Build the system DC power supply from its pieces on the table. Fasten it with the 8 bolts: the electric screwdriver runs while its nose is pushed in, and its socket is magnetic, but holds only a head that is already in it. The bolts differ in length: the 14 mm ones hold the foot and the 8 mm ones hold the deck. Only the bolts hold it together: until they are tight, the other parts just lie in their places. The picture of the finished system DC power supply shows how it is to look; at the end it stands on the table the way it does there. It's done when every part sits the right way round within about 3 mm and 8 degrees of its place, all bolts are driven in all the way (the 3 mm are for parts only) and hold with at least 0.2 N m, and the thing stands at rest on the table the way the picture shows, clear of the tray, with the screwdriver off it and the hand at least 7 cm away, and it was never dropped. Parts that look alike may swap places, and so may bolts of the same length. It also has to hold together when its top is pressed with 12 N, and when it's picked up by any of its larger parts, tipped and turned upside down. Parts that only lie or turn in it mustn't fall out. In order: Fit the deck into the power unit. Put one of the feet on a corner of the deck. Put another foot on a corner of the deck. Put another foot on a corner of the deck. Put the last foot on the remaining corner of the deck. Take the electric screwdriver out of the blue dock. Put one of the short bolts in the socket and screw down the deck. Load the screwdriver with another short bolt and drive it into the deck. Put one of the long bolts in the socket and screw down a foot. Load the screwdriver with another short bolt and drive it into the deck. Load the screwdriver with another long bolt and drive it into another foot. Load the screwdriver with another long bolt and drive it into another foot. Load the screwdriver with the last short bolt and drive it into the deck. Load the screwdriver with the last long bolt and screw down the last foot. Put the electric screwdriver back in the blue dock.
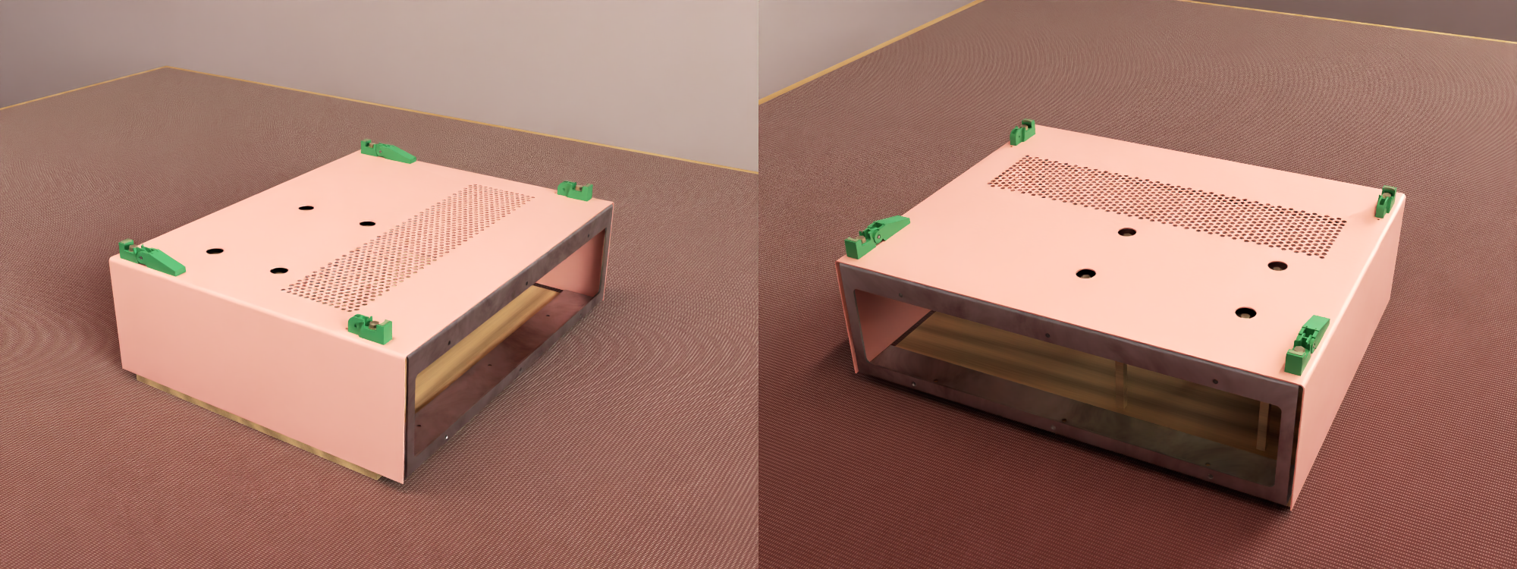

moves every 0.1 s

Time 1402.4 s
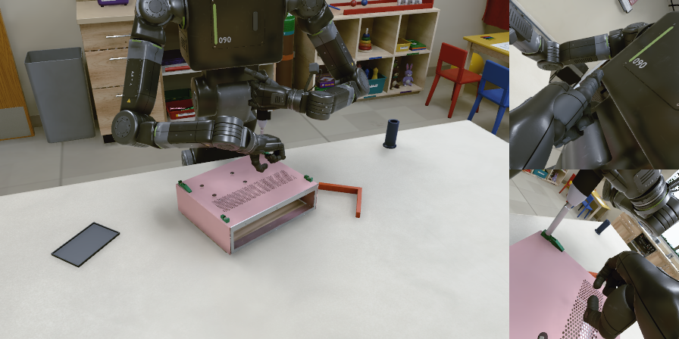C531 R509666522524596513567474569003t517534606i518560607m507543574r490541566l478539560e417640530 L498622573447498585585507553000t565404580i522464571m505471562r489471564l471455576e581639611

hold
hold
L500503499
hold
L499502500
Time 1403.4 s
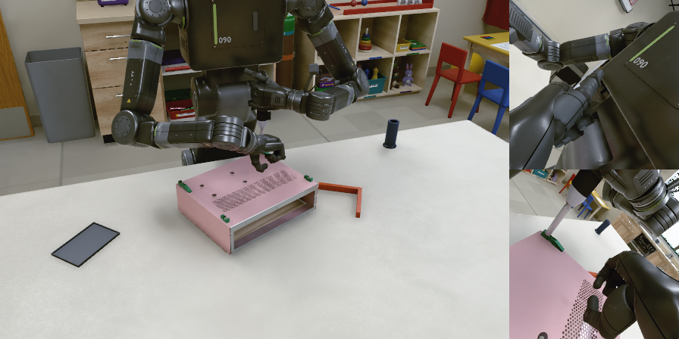C531 R509666522524596513567474569003t517534606i518560607m507543574r490541566l478539560e417640530 L498622573447498585585507553000t565404580i522464571m505471562r489471564l471455576e581639611

hold
L500503500
hold
L500502499
hold
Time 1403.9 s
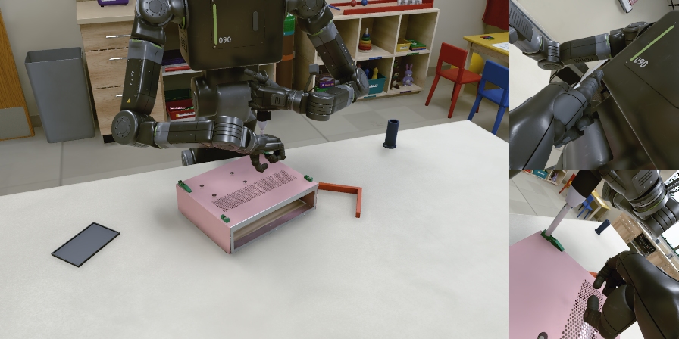C531 R509666522524596513567474569003t517534606i518560607m507543574r490541566l478539560e417640530 L498622573447498585585507553000t565404580i522464571m505471562r489471564l471455576e581639611

hold
L500502500
hold
hold
L499502499
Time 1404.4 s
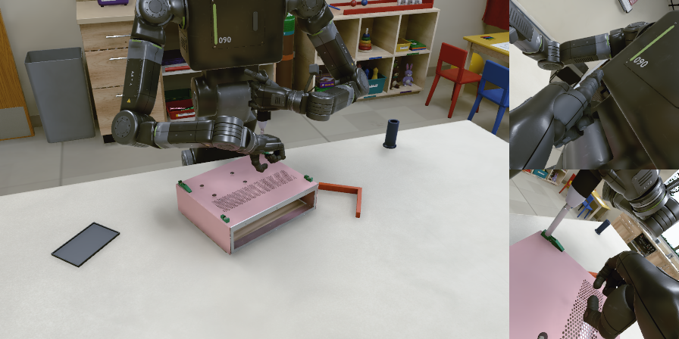C531 R509666522524596513567474569003t517534606i518560607m507543574r490541566l478539560e417640530 L498623573447498585585507553000t565404580i522464571m505470562r489471564l471455576e581639611

hold
Li500499495
L500502500
hold
hold
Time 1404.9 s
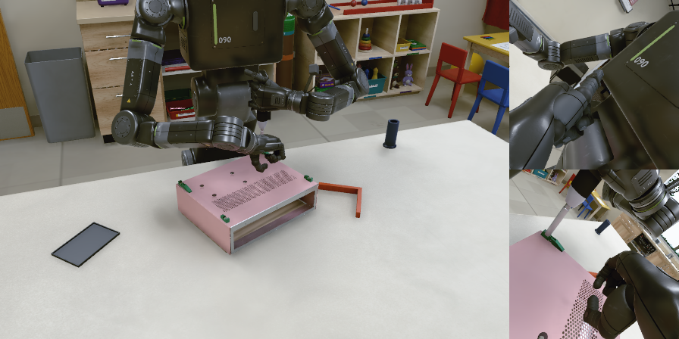C531 R509666522524596513567474569003t517534606i518560607m507543574r490541566l478539560e417640530 L498623573447498585585507553000t565404580i522465571m505471562r489471564l471455576e581639611

hold
hold
hold
Le502499500
L500503499
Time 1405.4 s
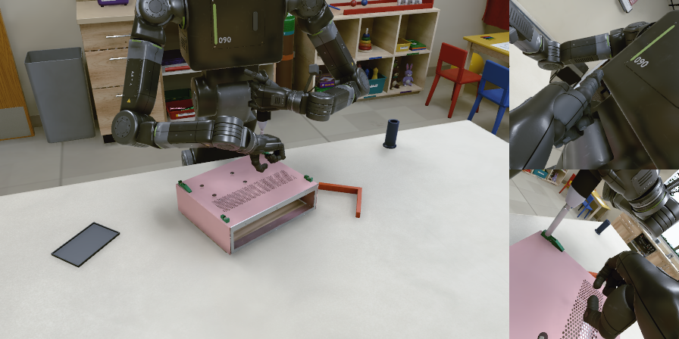C531 R509666522524596513567474569003t517534606i518560607m507543574r490541566l478539560e417640530 L498623573447498585585507553000t565404580i522465571m505471562r489471564l471455576e581639611

hold
hold
hold
hold
hold
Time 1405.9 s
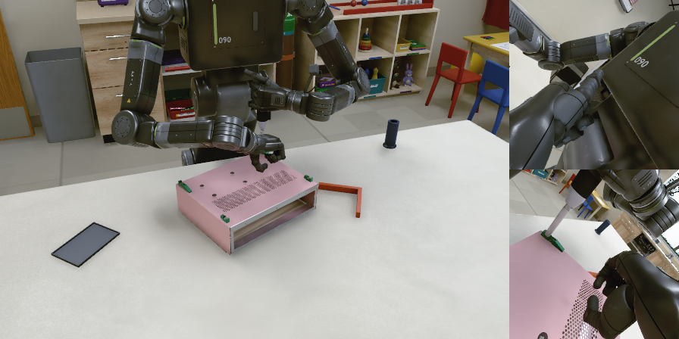C531 R509666522524596513567474569003t517534606i518560607m507543574r490541566l478539560e417640530 L498623573447498585585507553000t565404580i522465571m505471562r489471564l471455576e581639611

hold
hold
hold
hold
hold
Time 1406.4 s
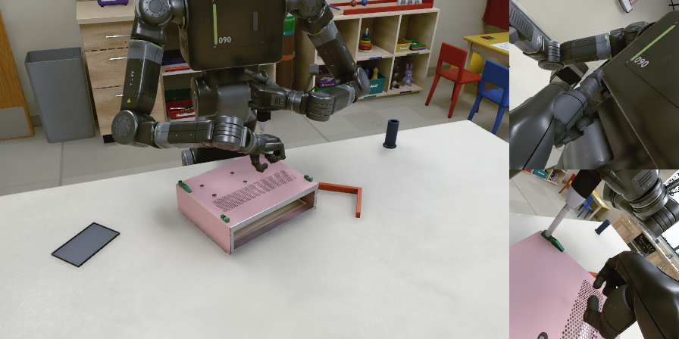C531 R509666522524596513567474569003t517534606i518560607m507543574r490541566l478539560e417640530 L498623573447498585585507553000t565404580i522465571m505471562r489471564l471455576e581639611

hold
hold
hold
hold
hold
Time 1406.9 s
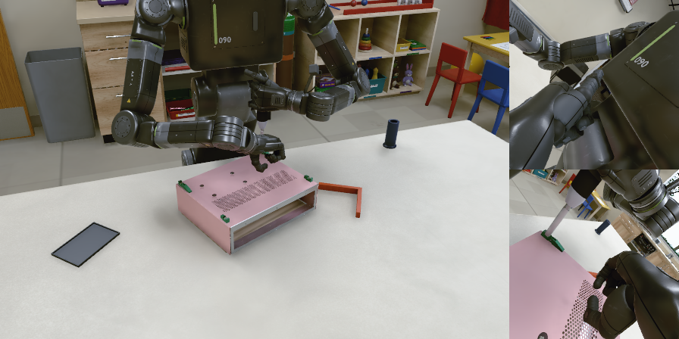C531 R509666522524596513567474569003t517534606i518560607m507543574r490541566l478539560e417640530 L498623573447498585585507553000t565404580i522465571m505471562r489471564l471455576e581639611

hold
hold
hold
hold
hold
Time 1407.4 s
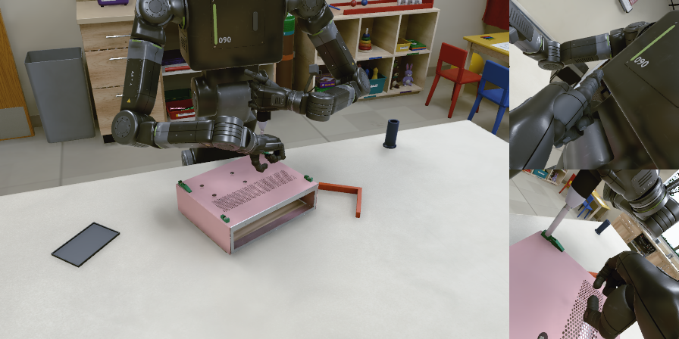C531 R509666522524596513567474569003t517534606i518560607m507543574r490541566l478539560e417640530 L498623573447498585585507553000t565404580i522465571m505471562r489471564l471455576e581639611

hold
hold
hold
hold
hold
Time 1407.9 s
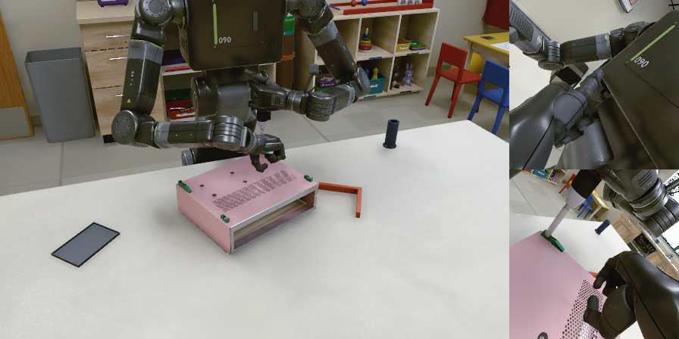C531 R509666522524596513567474569003t517534606i518560607m507543574r490541566l478539560e417640530 L498623573447498585585507553000t565404580i522465571m505471562r489471564l471455576e581639611

hold
hold
hold
hold
hold
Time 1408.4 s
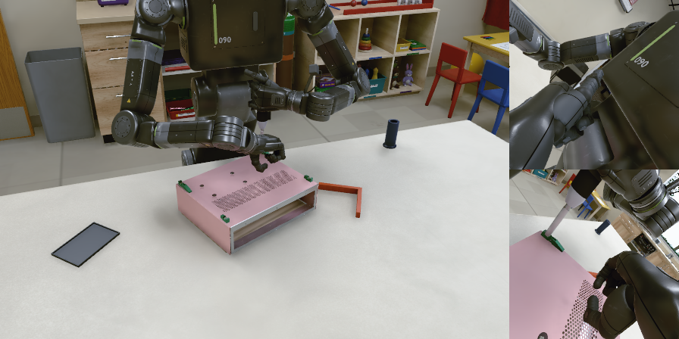C531 R509666522524596513567474569003t517534606i518560607m507543574r490541566l478539560e417640530 L498623573447498585585507553000t565404580i522465571m505471562r489471564l471455576e581639611

hold
hold
hold
hold
hold
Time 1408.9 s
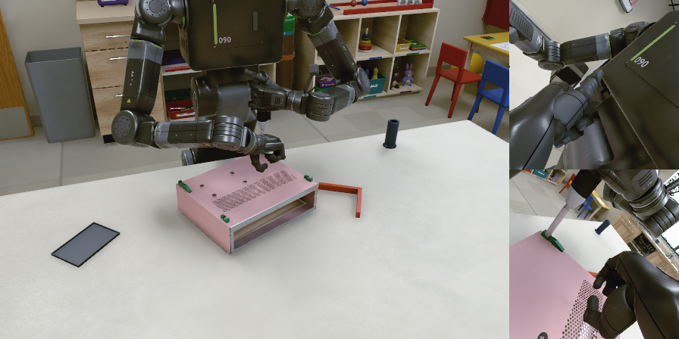C531 R509666522524596513567474569003t517534606i518560607m507543574r490541566l478539560e417640530 L498623573447498585585507553000t565404580i522465571m505471562r489471564l471455576e581639611

hold
hold
hold
hold
hold
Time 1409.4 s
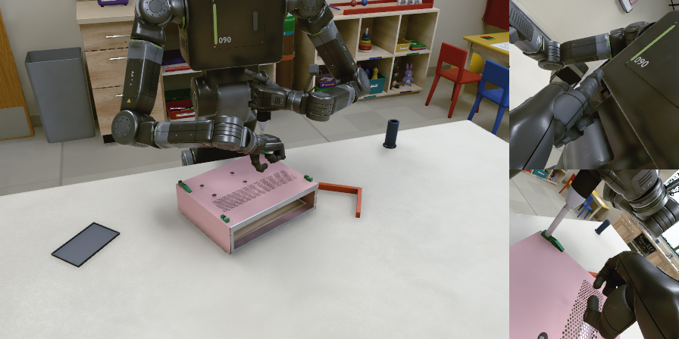C531 R509666522524596513567474569003t517534606i518560607m507543574r490541566l478539560e417640530 L498623573447498585585507553000t565404580i522465571m505471562r489471564l471455576e581639611

hold
hold
hold
hold
hold
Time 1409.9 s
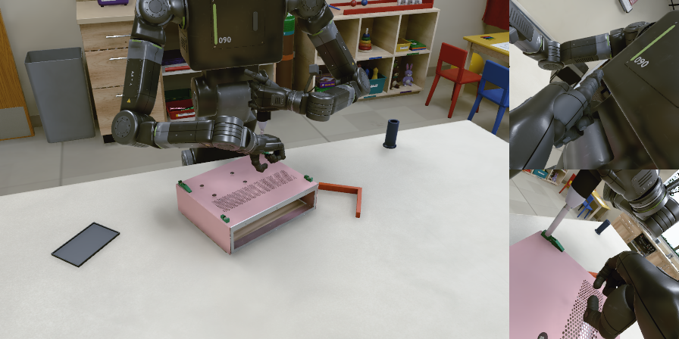C531 R509666522524596513567474569003t517534606i518560607m507543574r490541566l478539560e417640530 L498623573447498585585507553000t565404580i522465571m505471562r489471564l471455576e581639611

hold
hold
hold
hold
hold
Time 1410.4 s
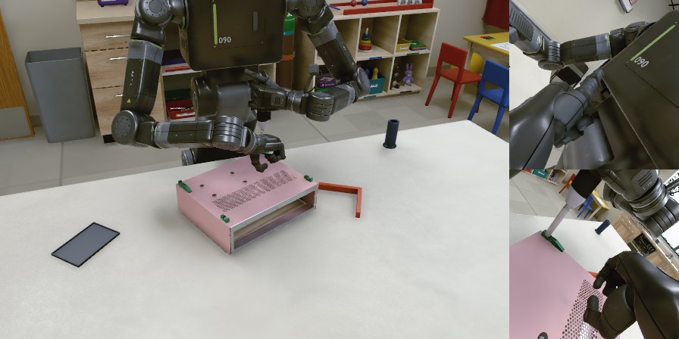C531 R509666522524596513567474569003t517534606i518560607m507543574r490541566l478539560e417640530 L498623573447498585585507553000t565404580i522465571m505471562r489471564l471455576e581639611

hold
hold
hold
hold
hold
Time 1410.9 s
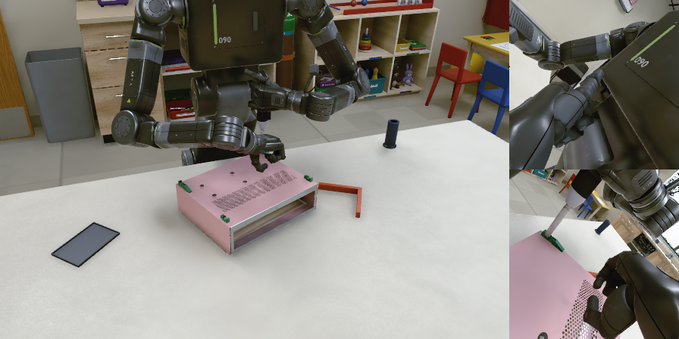C531 R509666522524596513567474569003t517534606i518560607m507543574r490541566l478539560e417640530 L498623573447498585585507553000t565404580i522465571m505471562r489471564l471455576e581639611

hold
hold
hold
hold
hold
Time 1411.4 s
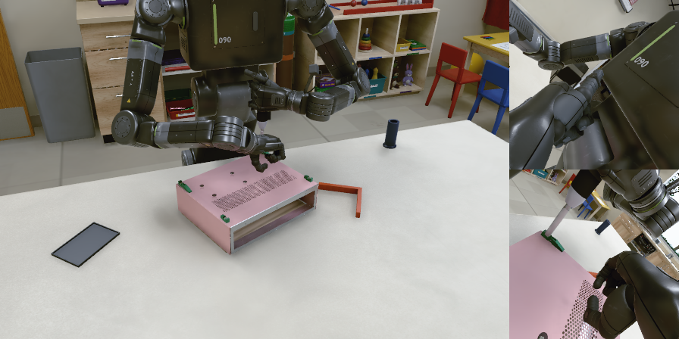C531 R509666522524596513567474569003t517534606i518560607m507543574r490541566l478539560e417640530 L498623573447498585585507553000t565404580i522465571m505471562r489471564l471455576e581639611

hold
hold
hold
hold
hold
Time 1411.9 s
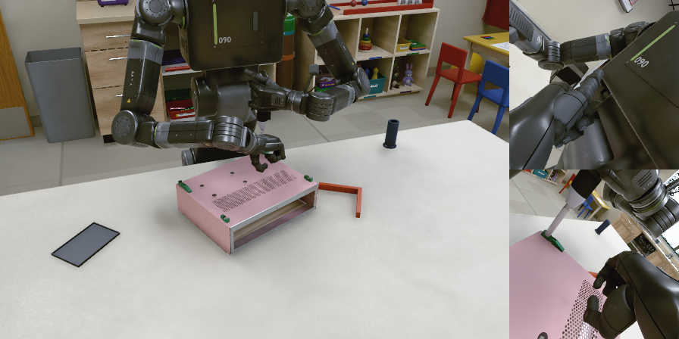C531 R509666522524596513567474569003t517534606i518560607m507543574r490541566l478539560e417640530 L498623573447498585585507553000t565404580i522465571m505471562r489471564l471455576e581639611

hold
hold
hold
hold
hold
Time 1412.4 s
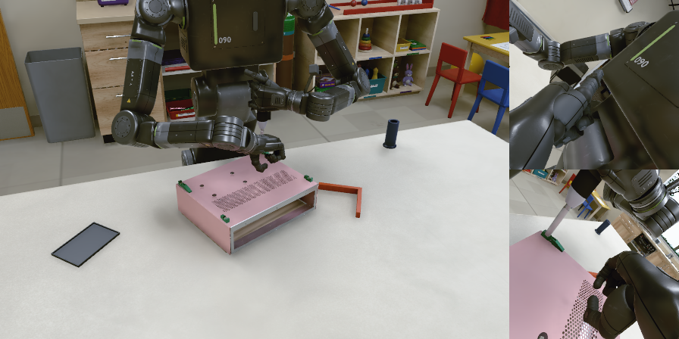C531 R509666522524596513567474569003t517534606i518560607m507543574r490541566l478539560e417640530 L498623573447498585585507553000t565404580i522465571m505471562r489471564l471455576e581639611

hold
hold
hold
hold
hold
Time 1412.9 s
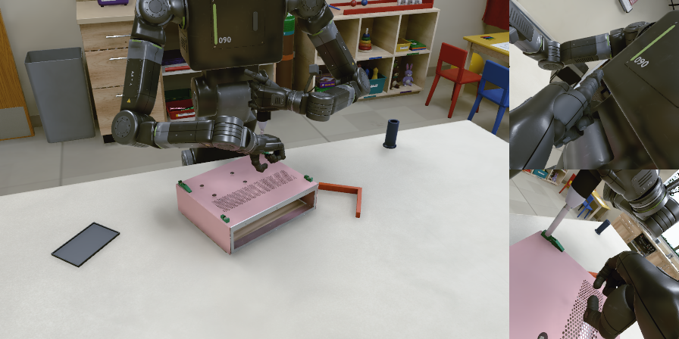C531 R509666522524596513567474569003t517534606i518560607m507543574r490541566l478539560e417640530 L498623573447498585585507553000t565404580i522465571m505471562r489471564l471455576e581639611

hold
hold
hold
hold
hold
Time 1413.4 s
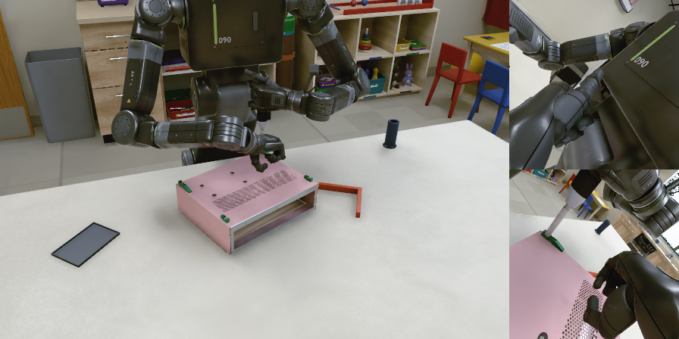C531 R509666522524596513567474569003t517534606i518560607m507543574r490541566l478539560e417640530 L498623573447498585585507553000t565404580i522465571m505471562r489471564l471455576e581639611

hold
hold
hold
hold
hold
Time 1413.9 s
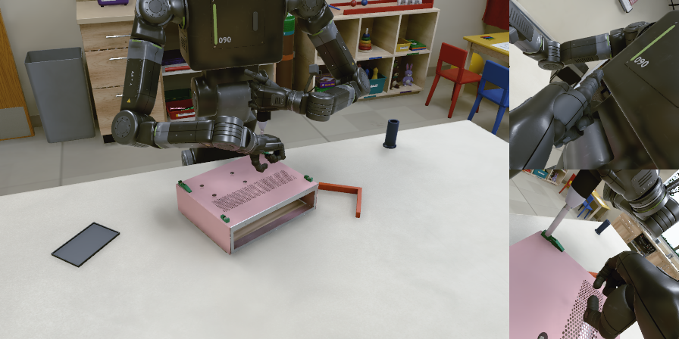C531 R509666522524596513567474569003t517534606i518560607m507543574r490541566l478539560e417640530 L498623573447498585585507553000t565404580i522465571m505471562r489471564l471455576e581639611

hold
hold
hold
hold
hold
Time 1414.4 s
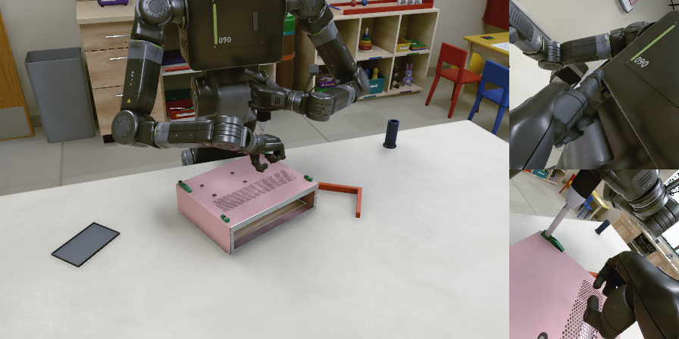C531 R509666522524596513567474569003t517534606i518560607m507543574r490541566l478539560e417640530 L498623573447498585585507553000t565404580i522465571m505471562r489471564l471455576e581639611

hold
hold
hold
hold
hold
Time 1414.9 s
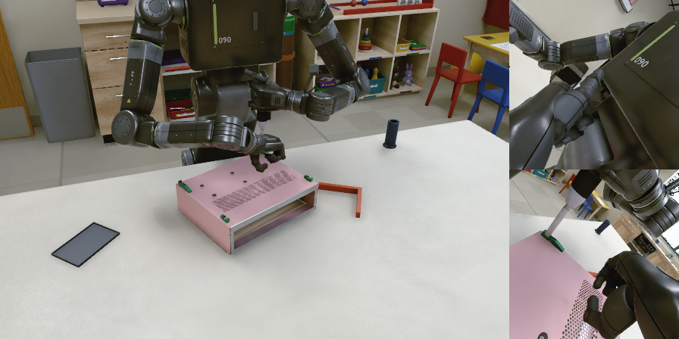C531 R509666522524596513567474569003t517534606i518560607m507543574r490541566l478539560e417640530 L498623573447498585585507553000t565404580i522465571m505471562r489471564l471455576e581639611

hold
hold
hold
hold
hold
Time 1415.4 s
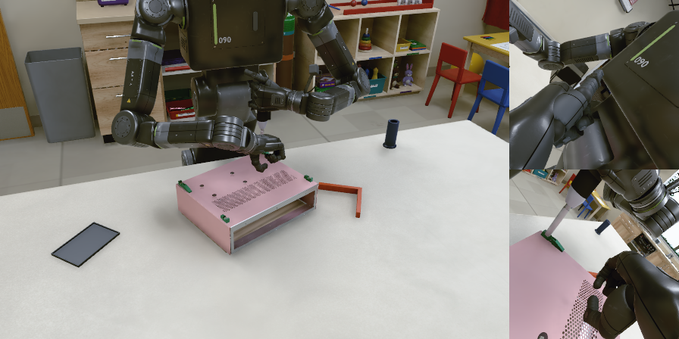C531 R509666522524596513567474569003t517534606i518560607m507543574r490541566l478539560e417640530 L498623573447498585585507553000t565404580i522465571m505471562r489471564l471455576e581639611

R496496497 L500499500
R488489492498501501500 L500492501
R478481486496503501500 L501482499502499501500
R470474480494504501500 L503469494501498501500
R464471477494504501500 L507461486499494500500
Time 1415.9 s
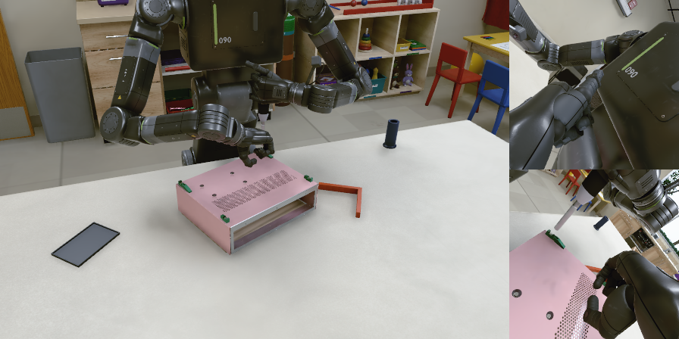C531 R500658515523597506571479568003t517534606i518560607m507543574r490541566l478539560e411637528 L499614571445497584583507555000t565404580i522465571m505471562r489471564l471455576e583638610

R463469476494504502500 L516460476498488501500
R464468476494504502500 L523463469497484501500
R463467477493504502500 L529464467496482501500
R463468478493504502500 L531465468496482502500
R464469478494504502500 L533467471497481502500
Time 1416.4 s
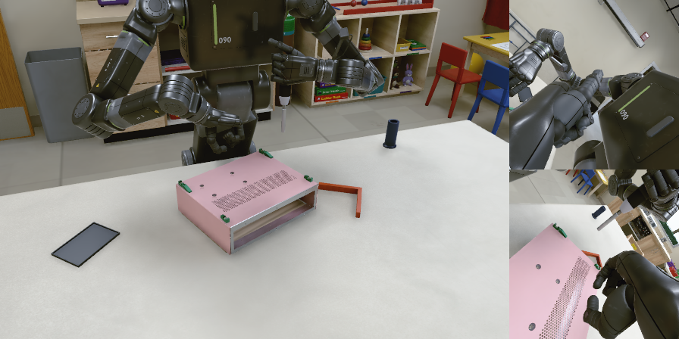C531 R481641503520598493576489564003t517534606i518560607m507543574r490541566l478539560e395627523 L511596555424499565564513576000t565404580i522465571m505471561r489471564l471455576e590632608

R468472480495503502500 L536469473498481502500
R475479486496502501500 L539472476498481502500
R484486491497502501500 L543476479498481502500
R493493496 L546479484499480502500
L547482489499480502500
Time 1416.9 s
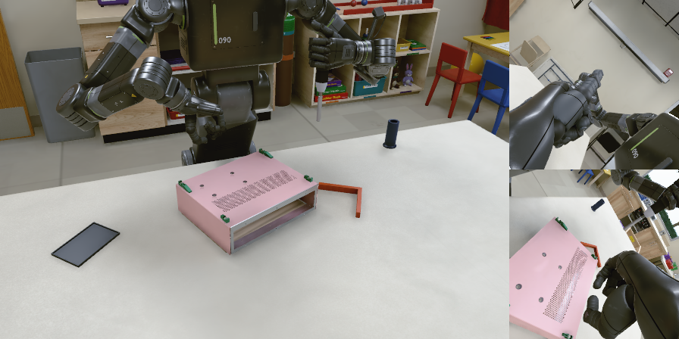C531 R471633497519597487578493562003t517534606i518560607m507543574r490541566l478539560e388620522 L532583543406498534534516593000t565404580i522465571m505471561r489471564l471455576e597624616

L548485493500481502500
L548488497500481502500t499500500r500498496
L547492501500481501500t497499500i500499496
L548497505500480501500
L549501510501480502500t495498499e482502535
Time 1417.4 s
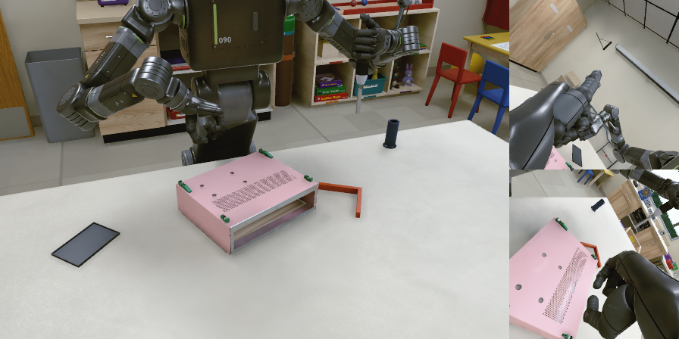C531 R471633497519597487578493562003t517534606i518560607m507543574r490541566l478539560e388620522 L557579542400495500499517599000t562403580i522465568m505471561r489471563l471455576e595621633

L548505515501481502500t495498499i500499496
L547508519501481502500t495498499
L546511523501481502500t496498499
L544514527502481501500t497498499e469506530
L542516530502481501500t497499499i500499496
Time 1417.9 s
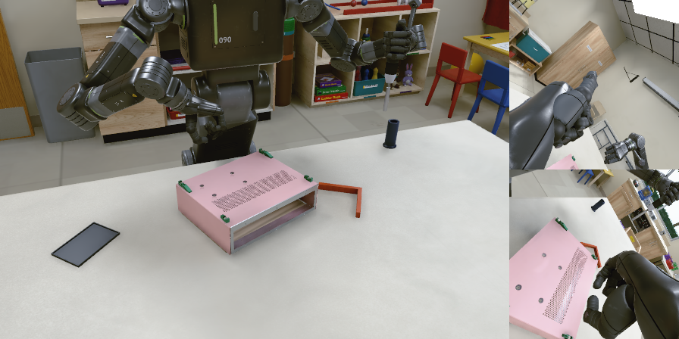C531 R471633497519597487578493562003t517534606i518560607m507543574r490541566l478539560e388620522 L582584552406492466465514593000t555400578i522466567m505471561r489471563l471455576e581625649

L539518534502481501500
L537519537502482501500
L535521539502483501500e466502521
L532522540502483501500
L529523542502483501500
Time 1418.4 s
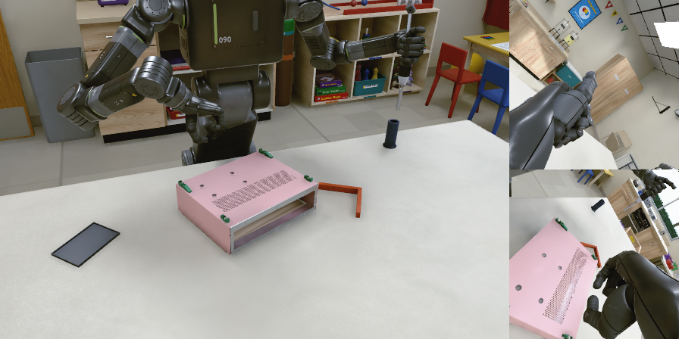C531 R471633497519597487578493562003t517534606i518560607m507543574r490541566l478539560e388620522 L601594571422490438437510577000t554400578i522466567m505471561r489471563l471455576e563627660

L527523544502483501500
L523522545503483500500
L520522547503483500500
L517523549503483500500e468497511
L512524545502485500500
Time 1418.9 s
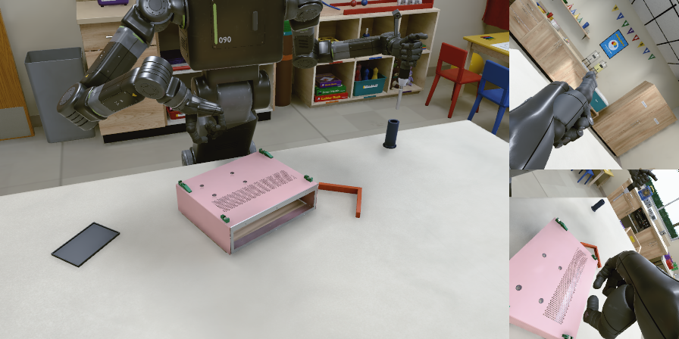C531 R471633498519597487578493562003t517534606i518560607m507543574r490541566l478539560e388620522 L613605595445492417416507554000t554400578i522466567m505471561r489471563l471455576e546628665

L508527535502488500500
L504528522501493500500
L502526510501497500500
L501520502
hold
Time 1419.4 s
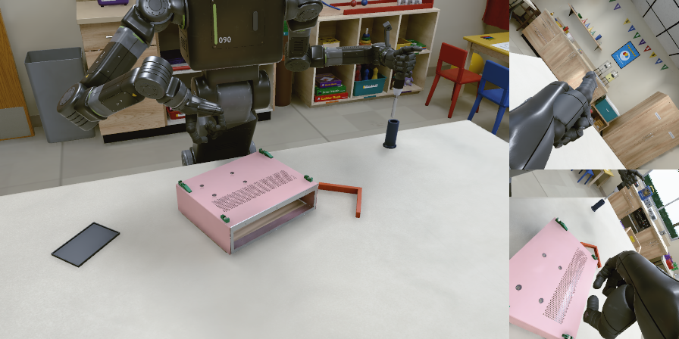C531 R471633497518597487578493562003t517534606i518560607m507543574r490541566l478539560e388621522 L615618604453492412412506546000t554400578i522466567m505471561r489471563l471455576e539630663

hold
hold
hold
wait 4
L499499499502500499500
hold
